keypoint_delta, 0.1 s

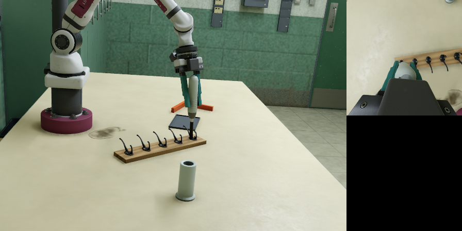R 90 351 1240, 20 95 -22, -90 9 -43, 30. Camera 1252, 2 31 95, 100 -8 0

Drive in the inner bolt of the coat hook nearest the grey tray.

R486500478483503503536501529
